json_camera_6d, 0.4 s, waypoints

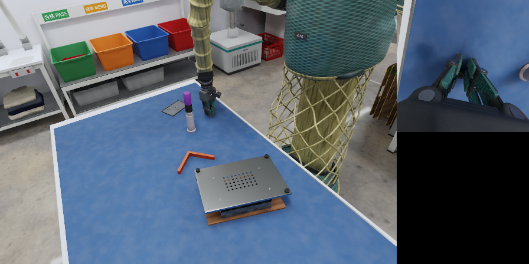R 65 -112 1448, 13 81 57, -79 44 -44, 16. Base. Camera 831, -9 -78 -61
{"arm": {"position": [0.065, -0.112, 1.448], "rotation": [0.606, 0.395, -0.691, -0.786, 0.435, -0.440], "gripper": 0.016}, "base": [0.000, 0.000, 0.000]}

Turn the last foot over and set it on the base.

{"arm": {"position": [0.061, -0.121, 1.446], "rotation": [0.553, 0.172, -0.815, -0.786, 0.434, -0.441], "gripper": 0.000}, "base": [0.000, 0.000, 0.001]}
